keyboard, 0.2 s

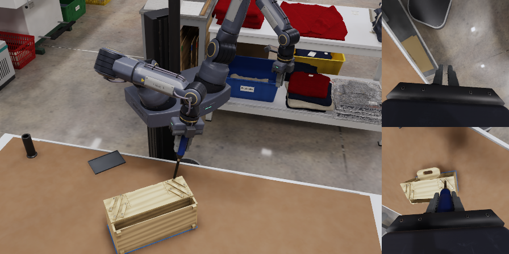R -18 882 1005, -19 98 -9, 93 21 32, 30. L 418 874 1445, -1 100 0, 67 1 74, 11. Base. Camera 1186, 1 62 79, 100 -2 0

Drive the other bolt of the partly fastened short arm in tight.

R> a1 f2 x29
